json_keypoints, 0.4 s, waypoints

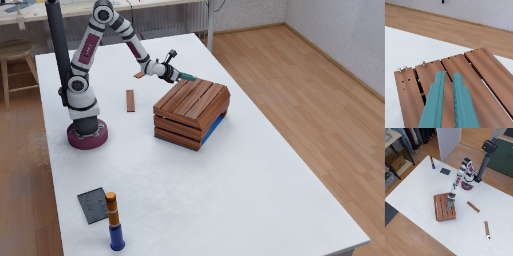R 477 6 206, 84 24 -49, 27 -96 -1, 11. Camera -82 -1475 1144, 28 74 -61, 94 -35 2
{"arm": {"points": [376.3, -22.2, 265.3, 472.6, 21.2, 206.2, 480.9, -8.6, 205.9]}}

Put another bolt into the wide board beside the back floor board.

{"arm": {"points": [281.8, -137.7, 280.1, 362.9, -101.6, 197.9, 369.6, -131.8, 197.1]}}
